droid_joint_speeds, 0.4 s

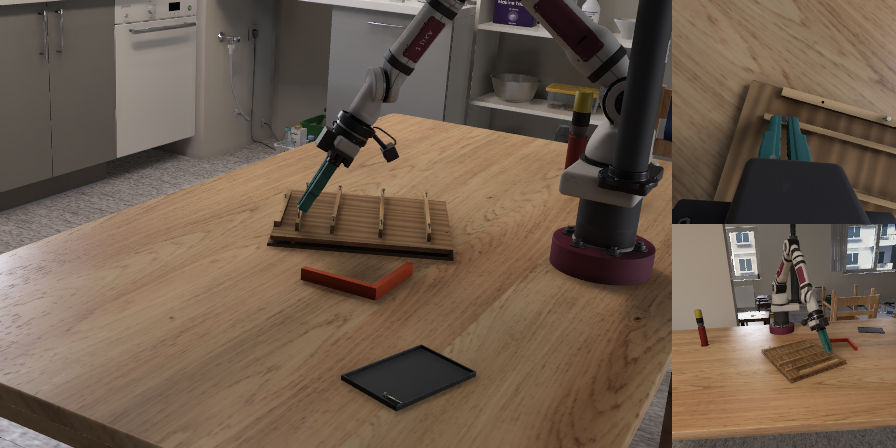R joints -19 41 106 58 10 -79, 473 197 63, 40 28 -87, 59 -80 1, 6. Camera -309 1556 567, 44 -84 -32, -87 -49 6

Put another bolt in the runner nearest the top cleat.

[0.00, 0.03, 0.00, 0.15, -0.01, -0.15, 1.00]
